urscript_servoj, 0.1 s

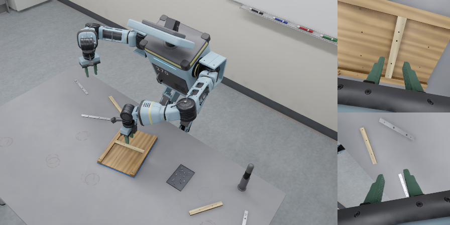R joints 114 67 -70 116 -82 107 -21, 429 -346 1032, -1 1 -100, 94 -34 -1, 42. L joints 116 17 -103 81 -89 77 -11, 547 69 852, 0 1 -100, -97 -25 0, 40. Torso joints 410. Base. Camera 1381 882 2212, -59 -40 -70, -61 79 7
servoj([1.9967, 1.1766, -1.2197, 2.0190, -1.4369, 1.8646, -0.3618]) # right
rq_move(158) # right
servoj([2.0173, 0.2960, -1.8044, 1.4151, -1.5496, 1.3498, -0.1979]) # left
rq_move(163) # left
set_torso([0.410])
set_base([0.000, 0.000, 0.0000])

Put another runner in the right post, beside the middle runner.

servoj([1.9967, 1.1626, -1.2233, 2.0072, -1.4412, 1.8673, -0.3602]) # right
servoj([2.0122, 0.2956, -1.8041, 1.4006, -1.5472, 1.3477, -0.2120]) # left
set_base([0.006, 0.004, 0.0000])
